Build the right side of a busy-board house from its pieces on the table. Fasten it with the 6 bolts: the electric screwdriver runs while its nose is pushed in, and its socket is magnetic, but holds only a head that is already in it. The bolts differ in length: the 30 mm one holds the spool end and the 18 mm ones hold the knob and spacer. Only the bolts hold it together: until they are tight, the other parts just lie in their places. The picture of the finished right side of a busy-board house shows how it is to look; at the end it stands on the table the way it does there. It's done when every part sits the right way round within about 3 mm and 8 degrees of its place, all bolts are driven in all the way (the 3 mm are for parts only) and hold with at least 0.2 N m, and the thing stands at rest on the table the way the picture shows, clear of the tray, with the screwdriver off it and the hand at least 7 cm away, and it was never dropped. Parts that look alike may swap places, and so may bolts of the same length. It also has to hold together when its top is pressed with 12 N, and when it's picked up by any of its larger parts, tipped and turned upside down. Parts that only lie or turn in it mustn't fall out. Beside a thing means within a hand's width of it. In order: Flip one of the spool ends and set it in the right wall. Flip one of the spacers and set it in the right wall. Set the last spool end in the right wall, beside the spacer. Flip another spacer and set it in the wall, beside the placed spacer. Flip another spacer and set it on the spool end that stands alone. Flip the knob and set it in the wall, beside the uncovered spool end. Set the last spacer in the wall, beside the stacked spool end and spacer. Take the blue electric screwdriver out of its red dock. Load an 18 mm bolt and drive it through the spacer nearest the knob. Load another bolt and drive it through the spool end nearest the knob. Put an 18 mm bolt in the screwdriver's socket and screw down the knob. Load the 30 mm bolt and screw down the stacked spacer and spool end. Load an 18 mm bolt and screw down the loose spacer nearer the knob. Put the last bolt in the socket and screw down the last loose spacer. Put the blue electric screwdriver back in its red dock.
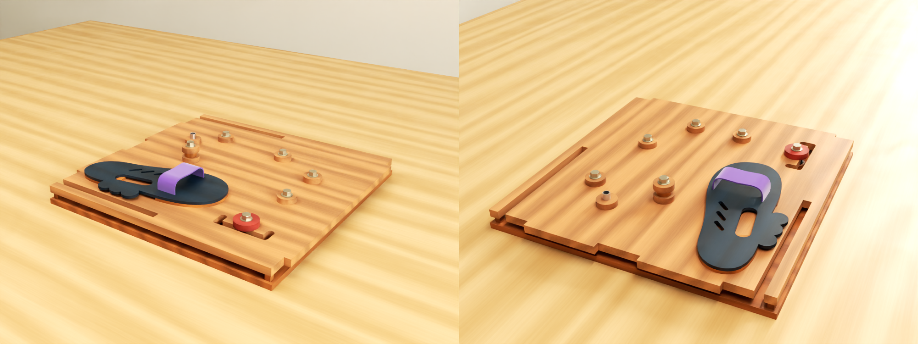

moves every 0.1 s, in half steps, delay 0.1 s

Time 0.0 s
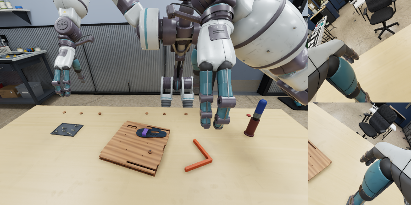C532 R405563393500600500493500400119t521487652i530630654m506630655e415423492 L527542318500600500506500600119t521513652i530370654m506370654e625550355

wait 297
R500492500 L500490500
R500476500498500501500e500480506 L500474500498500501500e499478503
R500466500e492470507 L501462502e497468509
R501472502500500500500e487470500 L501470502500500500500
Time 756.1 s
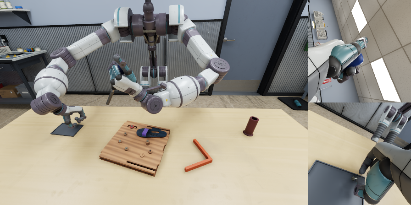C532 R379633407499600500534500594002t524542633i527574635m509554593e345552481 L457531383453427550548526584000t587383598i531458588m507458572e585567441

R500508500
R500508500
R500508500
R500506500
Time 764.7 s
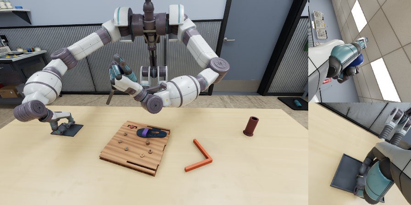C532 R364637399499600500530500595001t524542633i527574634m509554593e349552476 L457531383453427550548526584000t587383598i531458588m507458572e585566441

Rt500501500i499500501m500500499
R498502500t500503499i500498500m500499496
hold
Rt500503499m500500496
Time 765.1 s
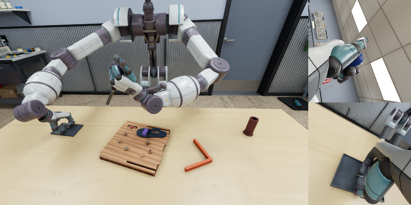C532 R364637399499600500530500595000t524544632i527572634m509554591e349552476 L457531383453427550548526584000t587383598i531458588m507458572e585566441

Ri500499500m500500496
Rt500497501i500502501m500500499
Rt500498502i500502502m500500505
Rt500502501i500498501
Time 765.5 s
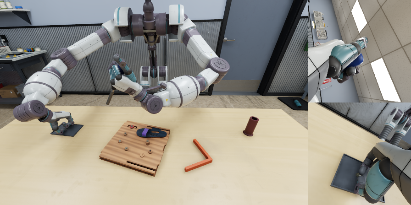C532 R364637399500600500530500595000t524544632i527572634m509554588e349552476 L457531383453427550548526584000t587383598i531458588m507458572e585566441

R500502500t500505500i500497501
R500504500t500505500i500496501
R500508500t500504500i500496501
Rt500500501i500499501
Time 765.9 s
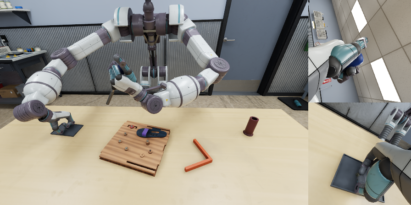C532 R364637400499600500530500595000t524548633i527569635m509554592e349552476 L457531383453427550548526584000t587383598i531458588m507458572e585566441

R500510498t500500499i500499500
Rt500503498i500498499m500500497
Rt501504497i501497498m500499496
Rt501504498m500500496
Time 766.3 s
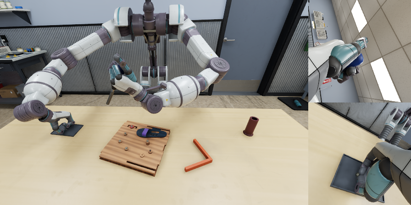C532 R364637400499600500530500595000t524548633i528568634m509554591e349552476 L457531383453427550548526584000t587383598i531458588m507458572e585566441

R498510498m500500496
Rm500500496
Rm500500496
Rm500500496
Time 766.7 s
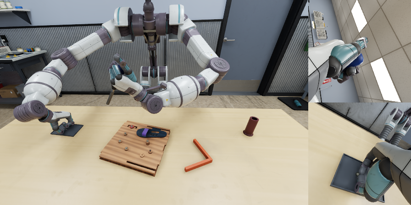C532 R364637399499600500530500595000t525549632i528569634m509554585e349552476 L458531383453427550548526584000t587383598i531458588m507458572e585566441

Rm500500496
Rm500500496
Rm500501497
Re519558517
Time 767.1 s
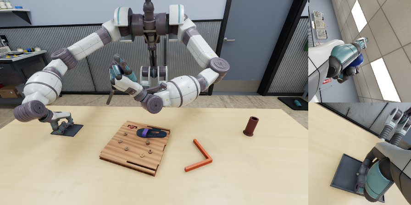C532 R364637399499600500530500595000t525549632i528569633m509554580e349552476 L457531383453427550548526584000t587383598i531458588m507458572e585566441

Rm500502499
hold
R500504502t500501500i500498500
R500496500m500500501e492486499
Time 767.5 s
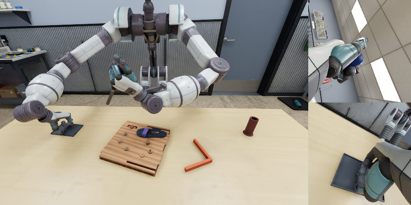C532 R364637399500600500530500595000t525549632i528568633m509556579e351559478 L457531383453427550548526584000t587383598i531458588m507458572e585566441

R500488500
R500478502t500502500e488476501
R500472502m500499501e486468499
R500470500e486466497
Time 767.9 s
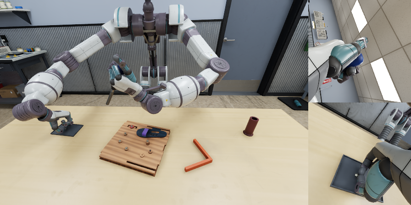C532 R364634399499600500530500595000t524549632i528568634m509556580e349554478 L457531383453427550548526584000t587383598i531458588m507458572e585566441

R500486502i500498499m500500501
hold
hold
hold
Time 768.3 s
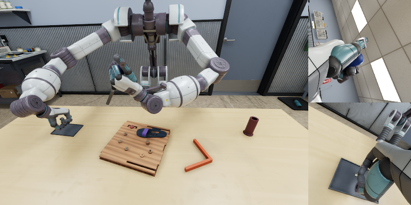C532 R364631399499600500530500595000t524549632i528568635m509555581e348552478 L457531383453427550548526584000t587383598i531458588m507458572e585566441

hold
hold
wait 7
Ri500497499
hold
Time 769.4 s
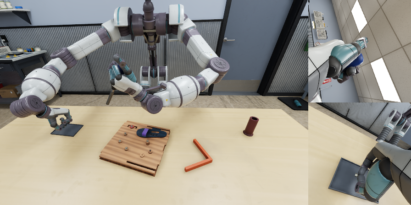C532 R364631399500600500530500595000t524549632i528568635m509555581e348552478 L457531383453427550548526584000t587383598i531458588m507458572e585566441

hold
Rt500502499
Ri501497498
hold
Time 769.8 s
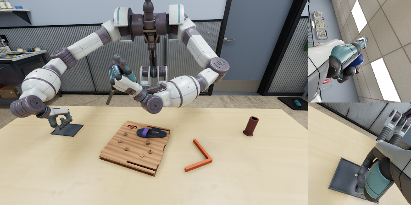C532 R364631399500600500530500595000t524549633i528568635m509555581e348552478 L457531383453427550548526584000t587383598i531458588m507458572e585566441

hold
hold
hold
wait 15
Rt500502500
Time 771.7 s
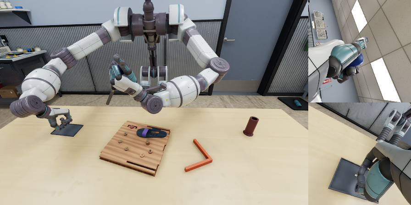C532 R364631399500600500530500595000t524549633i528568635m509555581e348552478 L457531383453427550548526584000t587383598i531458588m507458572e585566442

hold
hold
hold
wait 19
R500496500i500496497
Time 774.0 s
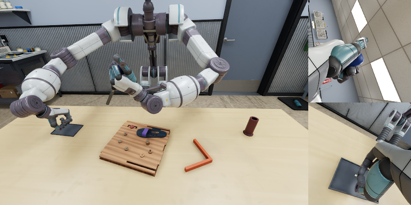C532 R364631399500600500530500595000t524549633i528568635m509555581e348552478 L457531383453427550548526584000t587383598i531458588m507458572e585566442

R500482500t501504499i501495497m500500499e492482497
R500464500e486464495
R504442498504504500500i501494497m500500498e485450491
R510428495508510499500t500504498e491444483
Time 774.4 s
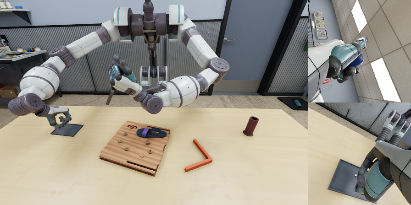C532 R364626399499600500530500595000t525549633i528568635m509555580e345545477 L457531383453427550548526584000t587383598i531458588m507458572e585566441

R520446493514518499500i501494496e506456471
R527472488518524499500e523474460
R533488484522528498500e533488456
R533490484522530498500e535490457
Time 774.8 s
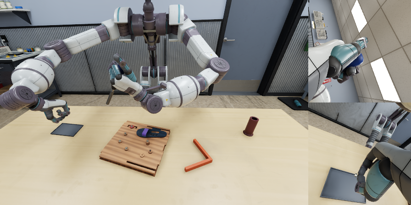C532 R369616398500599511544490589000t524549633i528568635m509555579e349538469 L457531383453427550548526584000t587383598i531458588m507458572e585567441

R531490486522528498500e533490462
R529486484520528499500
R529490488520528499500
R531488486520528499500e528504476
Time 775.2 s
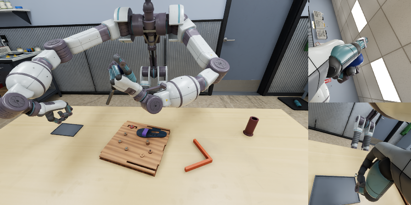C532 R376614395505596526562476575000t524549633i528568635m509555579e356538462 L457531383453427550548526584000t587383598i531458588m507458572e585567441

R531490488520528499500e528498474
R529490488520530501500
R529490490520530499500e523502482
R529492490520528499500
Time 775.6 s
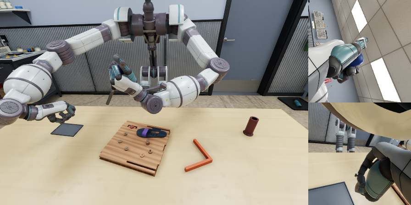C532 R383611393513591539577466554000t524549633i528568635m509555579e362538457 L457531383453427550548526584000t587383598i531458588m507458572e585566441

R529490486520528499500
R529494488520528499500
R529492490520528499500
R527490490520530499500
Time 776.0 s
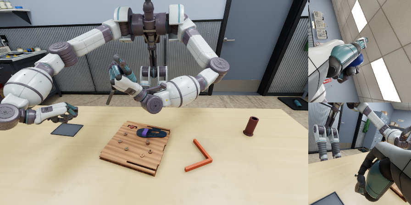C532 R390609390523584549585459531000t524549633i528568635m509555579e365541455 L457531383453427550548526584000t587383598i531458588m507458572e585566442

R527490492520530499500
R527490492520530499500t500503499
R527492490522530498500
R527492490522528498500
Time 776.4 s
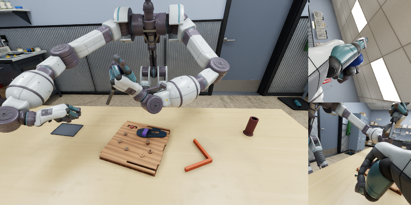C532 R397606389535576555589456505000t524549633i528568635m509555579e365544457 L457531383453427550548526584000t587383598i531458588m507458572e585566442

R529492490520528499500
R529492490518530499500e474520530
R527492492520530499500e471528538
R526492494520530499500
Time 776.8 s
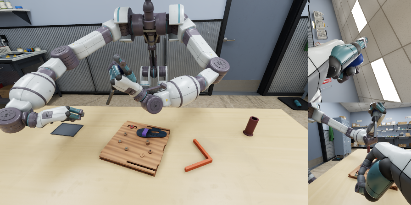C532 R404604386547567558588457479000t524549633i528568635m509555579e361549462 L457531383453427550548526584000t587383598i531458588m507458572e585566441

R528492494520530499500e469530544
R528490494520530499500
R530494494520532499500e473532548
R527492492518532499500e474532550
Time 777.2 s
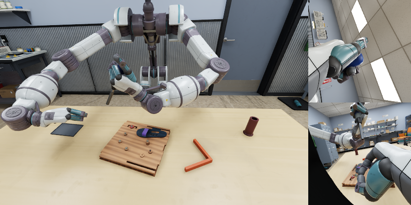C532 R410602384559557557580462454000t524549633i528568635m509555579e355554470 L457531383453427550548526584000t587383598i531458588m507458572e585566441

R528492494518530499500e476532550
R527490492520530499500
R529490492520530499500e476526550
R528490494518530499500e478530552
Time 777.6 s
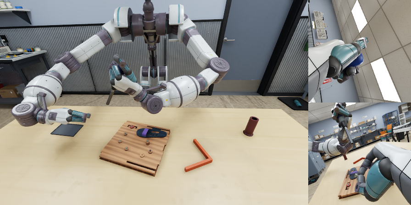C532 R417599382571549550568471432000t524549633i528568635m509555579e350560479 L457531383453427550548526584000t587383598i531458588m507458572e585566441

R528492496520532499500e480528552
R530488494520532499500e482522549
R530492496518530499500e483520547
R530492496518530499500
